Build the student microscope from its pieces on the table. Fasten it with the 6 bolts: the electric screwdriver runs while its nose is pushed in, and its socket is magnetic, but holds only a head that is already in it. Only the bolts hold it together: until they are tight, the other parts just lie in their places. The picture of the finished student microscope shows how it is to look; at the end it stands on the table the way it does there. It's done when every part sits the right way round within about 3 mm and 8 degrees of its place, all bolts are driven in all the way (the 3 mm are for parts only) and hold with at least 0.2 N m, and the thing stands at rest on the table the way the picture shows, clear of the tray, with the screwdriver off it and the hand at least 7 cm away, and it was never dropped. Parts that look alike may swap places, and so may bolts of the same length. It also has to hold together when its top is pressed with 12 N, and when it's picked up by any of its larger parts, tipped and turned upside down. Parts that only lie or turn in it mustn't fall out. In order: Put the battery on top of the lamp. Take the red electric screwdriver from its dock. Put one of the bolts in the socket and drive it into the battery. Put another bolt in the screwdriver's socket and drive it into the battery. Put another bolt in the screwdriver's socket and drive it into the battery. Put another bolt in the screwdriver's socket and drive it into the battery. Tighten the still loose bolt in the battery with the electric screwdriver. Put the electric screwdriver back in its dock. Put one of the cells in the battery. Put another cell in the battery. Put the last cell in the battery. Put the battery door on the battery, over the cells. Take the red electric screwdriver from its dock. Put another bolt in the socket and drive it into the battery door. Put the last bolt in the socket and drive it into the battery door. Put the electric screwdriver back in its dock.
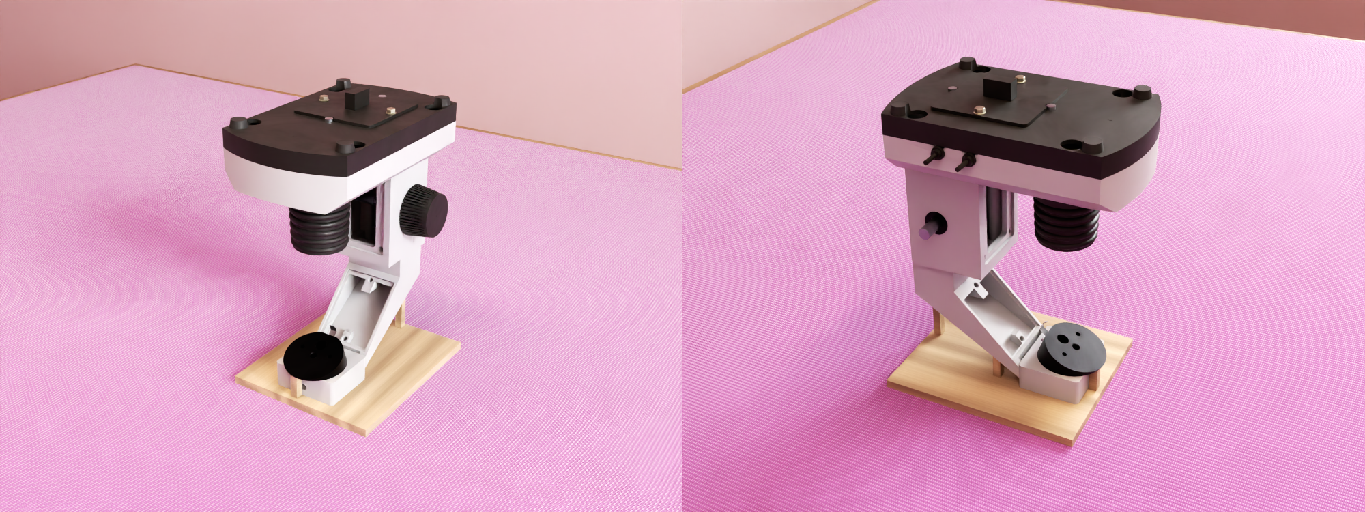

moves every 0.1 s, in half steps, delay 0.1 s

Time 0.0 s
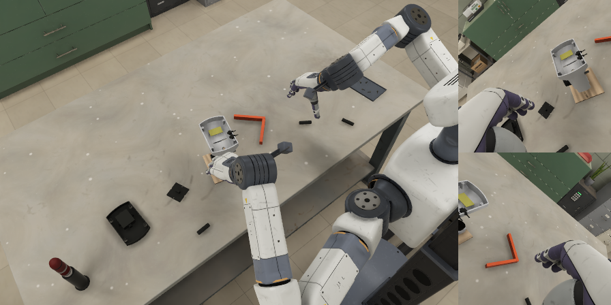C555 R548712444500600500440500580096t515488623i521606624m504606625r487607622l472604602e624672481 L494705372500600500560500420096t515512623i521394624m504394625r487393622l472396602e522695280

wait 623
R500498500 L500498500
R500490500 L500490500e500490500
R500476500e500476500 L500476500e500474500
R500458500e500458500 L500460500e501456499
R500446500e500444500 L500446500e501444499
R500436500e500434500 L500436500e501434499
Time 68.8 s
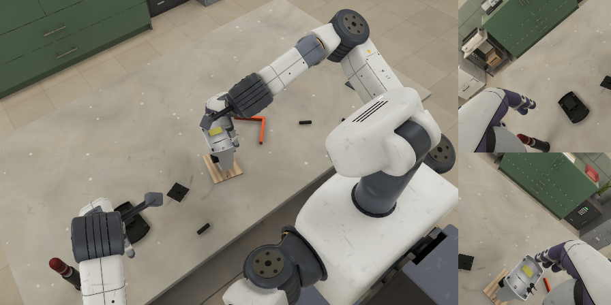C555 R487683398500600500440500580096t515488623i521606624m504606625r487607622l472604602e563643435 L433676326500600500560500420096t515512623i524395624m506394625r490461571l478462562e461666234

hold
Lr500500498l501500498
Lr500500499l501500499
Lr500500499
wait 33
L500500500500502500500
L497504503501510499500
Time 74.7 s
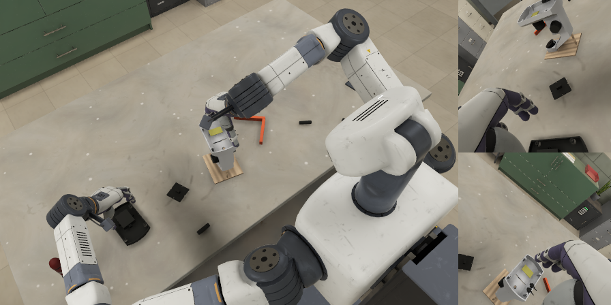C555 R487683398500600500440500580096t515488623i521606624m504606625r487607622l472604602e563643435 L405750374504600502454503412080t515501625i524406625m506406625r490460566l479461559e431695285

L472590552500540506500
L476588548497544506500
L479580541497546506500
L486566528499534504500
L491548513
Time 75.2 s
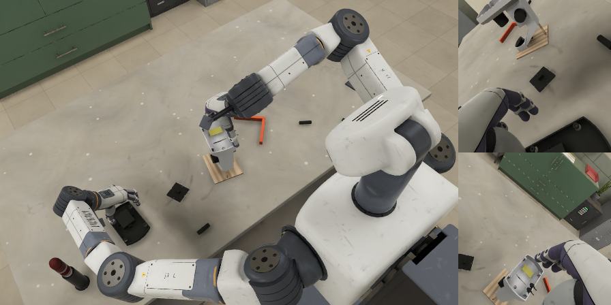C555 R487683399500600500440500580096t515488623i521606624m504606625r487607622l472604602e563643435 L400770385501600500426501432080t515501625i524406625m506406625r490460566l479461560e434704315

L494526503499504501500
hold
L499500499
hold
hold
hold
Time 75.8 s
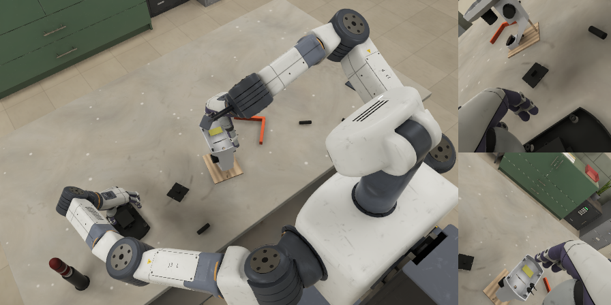C555 R487683398500600500440500580096t515488623i521606624m504606625r487607622l472604602e563643435 L399774385501600500425500434080t515501625i524406625m506406625r490460566l479461560e435705319

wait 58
L500506500
L499522499
L497540497
L499548499
L500548497501500501500
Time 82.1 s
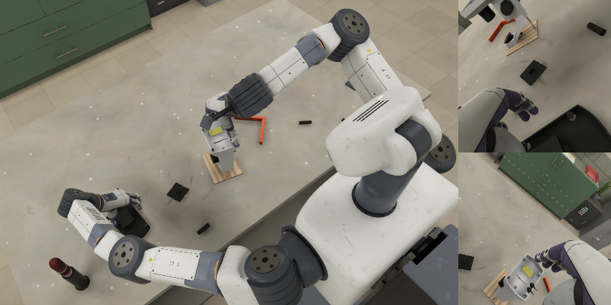C555 R487683398500600500440500580096t515488623i521606624m504606625r487607622l472604602e563643435 L399779385501600500425500433080t515501625i524406625m506406625r490460566l479461560e437708324

L501542499
L499536499e518508543
L499522501
hold
hold
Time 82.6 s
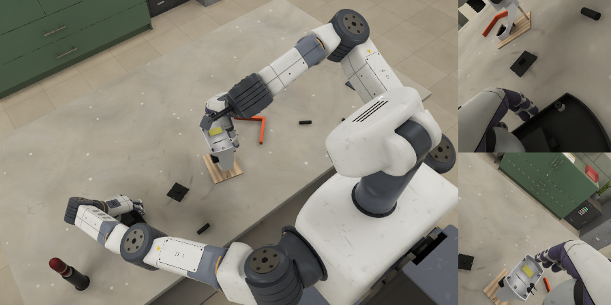C555 R487683398500600500440500580096t515488623i521606624m504606625r487607622l472604602e563643435 L399787385500600501425501433080t515501625i524406625m506406625r490460566l479461560e441709331

Lt499496500i500505500m500505500
hold
Li500505500m500505500
Lt500495500i500499500m501500500
Lt500489500i500499500
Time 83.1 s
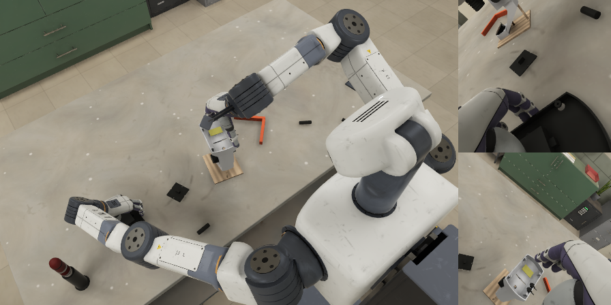C555 R487683398500600500440500580096t515488623i521606624m504606625r487607622l472604602e563643435 L399787385500600500425500434074t515499624i524410625m506409626r490460566l479461560e441709331

Lt500494500i500503500m500503499
Lt500487500i499509500m500508499r500499498l500500497
Lt501481500i499512500m500512499r500500497l501500497
Li499511500
Lt501478498i499514500m500513499r500500497l501499497
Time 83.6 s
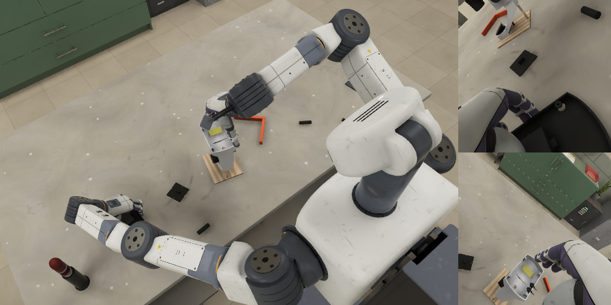C555 R487683398500600500440500580096t515488623i521606624m504606625r487607622l472604602e563643435 L399786385500600500425500434066t515493625i524412625m507412625r490460563l479461557e440709331

L500502497r500500497
L500498497
L499490499r500499497l500500498
L500480500l500500498
L500472503i500512499r500499497
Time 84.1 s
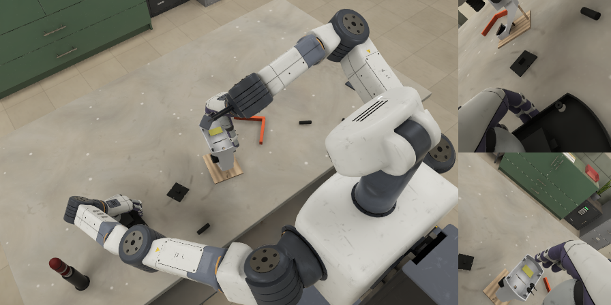C555 R487683398500600500440500580096t515488623i521606624m504606625r487607622l472604602e563643435 L398785385500600500425500434066t515494625i523413626m507413625r490459559l479460553e439709328

L501466501l500499498
L501464501r500499498
L500476500i499511500
Lm499511498r500499499l500499499
Lr500499499
